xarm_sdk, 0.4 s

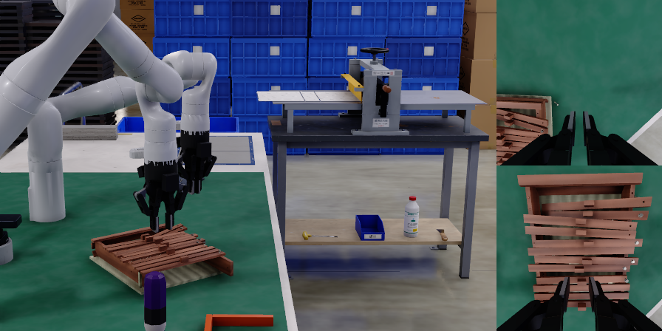R 420 -71 123, -1 0 -100, 83 56 0, 28. L 481 193 135, -3 -2 -100, 80 60 -4, 11. Camera 585 -1731 669, 2 97 -24, 100 -2 0
right.set_servo_cartesian([420.2, -71.4, 123.4, -179.9, -0.4, 123.8])
right.set_gripper_position(280)
left.set_servo_cartesian([480.7, 193.5, 135.4, -177.9, 0.0, 126.6])
left.set_gripper_position(111)

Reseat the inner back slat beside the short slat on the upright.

right.set_servo_cartesian([420.2, -71.5, 123.2, -179.9, -0.3, 123.8])
left.set_servo_cartesian([482.1, 197.6, 124.9, -180.0, 0.0, 124.6])
